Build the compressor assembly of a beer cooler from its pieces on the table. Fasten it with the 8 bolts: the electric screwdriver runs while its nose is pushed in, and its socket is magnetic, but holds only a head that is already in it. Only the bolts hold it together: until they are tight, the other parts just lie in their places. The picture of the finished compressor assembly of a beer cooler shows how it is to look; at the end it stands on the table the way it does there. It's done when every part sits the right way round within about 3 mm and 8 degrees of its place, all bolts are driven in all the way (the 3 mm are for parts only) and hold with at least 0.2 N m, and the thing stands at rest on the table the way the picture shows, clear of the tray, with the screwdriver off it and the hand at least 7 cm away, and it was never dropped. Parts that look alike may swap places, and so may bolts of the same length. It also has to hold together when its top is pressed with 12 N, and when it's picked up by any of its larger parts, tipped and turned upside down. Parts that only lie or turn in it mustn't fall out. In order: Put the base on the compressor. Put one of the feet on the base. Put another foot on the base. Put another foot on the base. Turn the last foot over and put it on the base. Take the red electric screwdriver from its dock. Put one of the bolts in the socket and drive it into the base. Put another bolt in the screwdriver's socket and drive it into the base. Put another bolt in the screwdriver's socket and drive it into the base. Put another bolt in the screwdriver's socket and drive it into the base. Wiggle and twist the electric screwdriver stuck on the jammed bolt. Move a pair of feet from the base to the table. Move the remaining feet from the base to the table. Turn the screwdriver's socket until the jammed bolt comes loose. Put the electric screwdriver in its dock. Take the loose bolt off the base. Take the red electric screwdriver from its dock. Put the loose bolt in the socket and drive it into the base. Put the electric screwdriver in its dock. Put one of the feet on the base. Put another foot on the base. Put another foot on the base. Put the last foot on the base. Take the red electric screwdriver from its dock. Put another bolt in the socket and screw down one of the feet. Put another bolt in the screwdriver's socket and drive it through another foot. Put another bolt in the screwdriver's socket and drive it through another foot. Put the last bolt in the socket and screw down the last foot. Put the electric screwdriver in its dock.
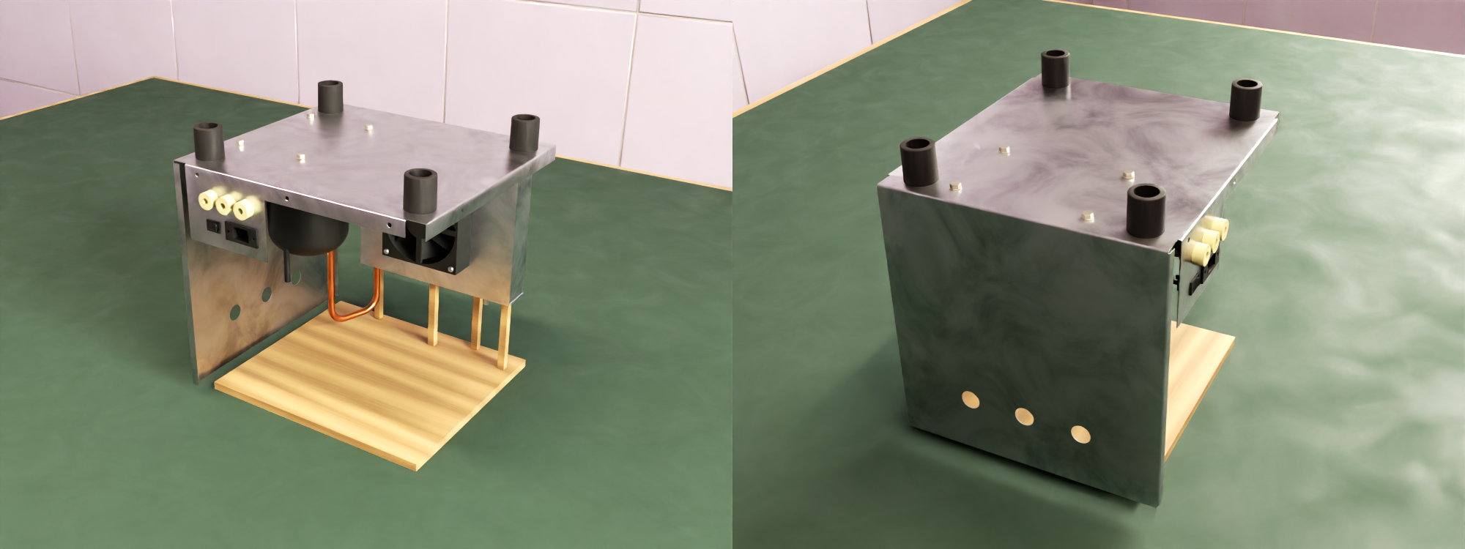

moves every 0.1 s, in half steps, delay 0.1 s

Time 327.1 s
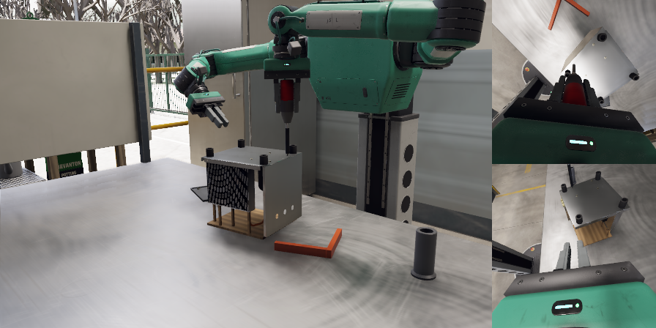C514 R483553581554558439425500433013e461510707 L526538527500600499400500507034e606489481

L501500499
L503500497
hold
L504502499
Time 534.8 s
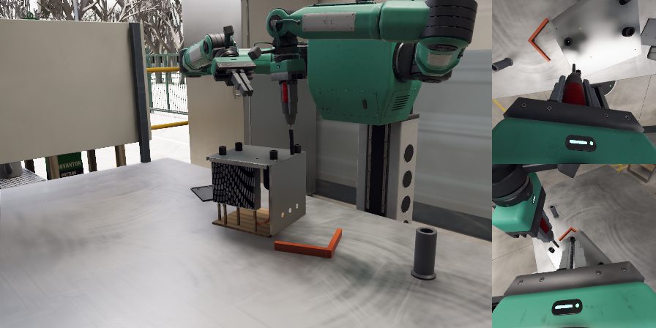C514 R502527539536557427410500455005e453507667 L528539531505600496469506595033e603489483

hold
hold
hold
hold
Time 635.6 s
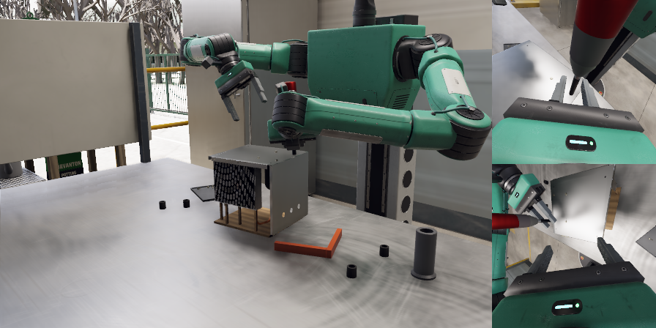C514 R503541560538581456422554532090e454497673 L531559534514548587599492489030e616545485

hold
hold
hold
hold
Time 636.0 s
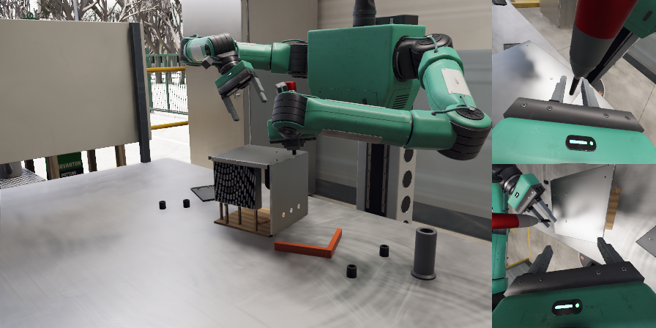C514 R503541560538581456422554532090e454497673 L531559534514548587599492489030e616545485

hold
hold
hold
L501500501500500500470
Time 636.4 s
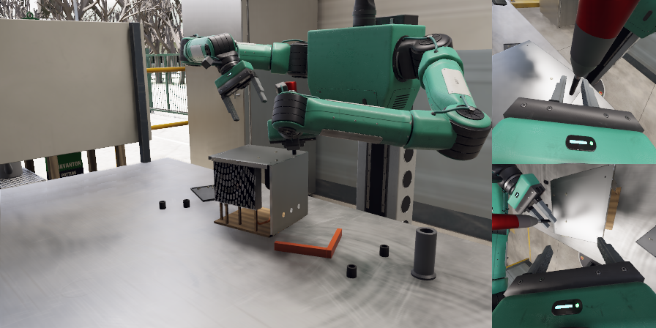C514 R503541560538581456422554532090e454497673 L531559534514548587599492489030e616545485

hold
hold
L503498500
L503498500500496500500
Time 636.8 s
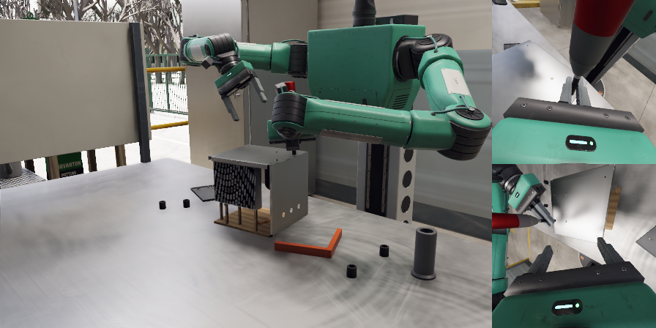C514 R503541560538581456422554532090e454497673 L530560534514548587599492489009e616545485

L501498501500486500500
L500498500500478500500
L500498500501474501500
L499498501500472500500
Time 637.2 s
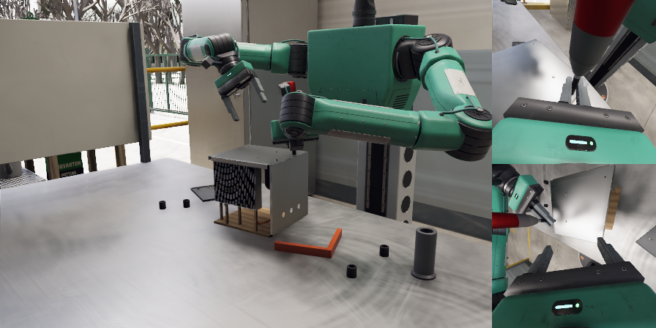C514 R503541560538581456422554532090e454497673 L530560534501548588600492503009e622546484

L499498501500472500500
L499498501500472500500
L499498501500472500500
L499498501500476500500
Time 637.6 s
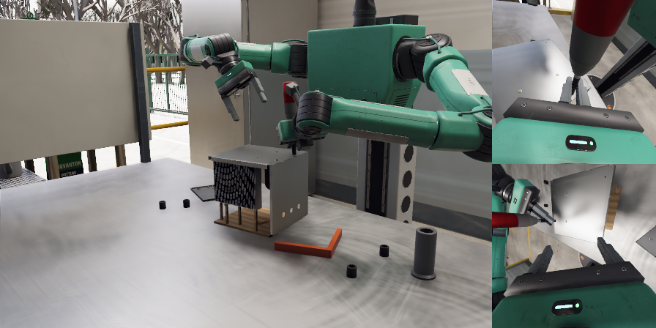C514 R503540560538581456422554532090e454497673 L529560533482548586597492524009e631546483

R501498501 L500498500500486500500
hold
L501498501
hold
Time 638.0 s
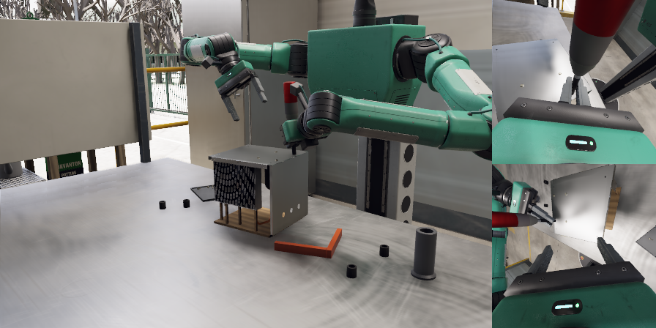C514 R503540560538581456422554532090e454497673 L529560533477548585595492530009e634546483

hold
L501498501500492500500
L499498501500482500500
L499498501500474500500
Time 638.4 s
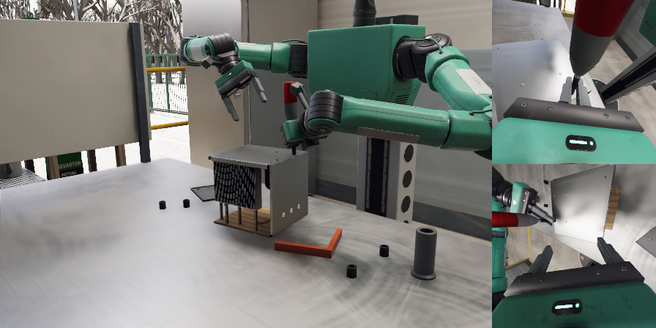C514 R503540560538581456422554532090e454497673 L529560533472548583593492536010e637546483

L499498501500472500500
L499498501500474500500
L499498501500474500500
L499498501500472500500
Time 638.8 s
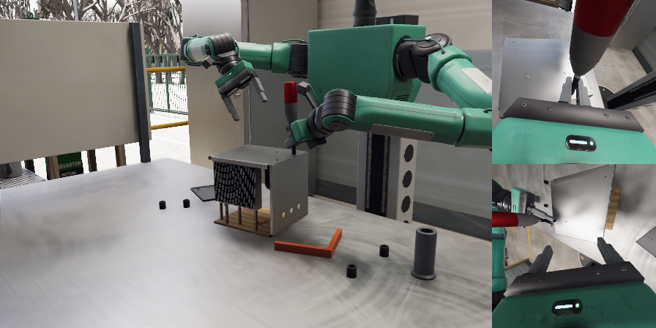C514 R503540560538581456422554532090e454497673 L528560533453548574582492557010e645544483

L499498501501472501500
L499498499501472501500
L499498499500472500500
L499500499500474500500
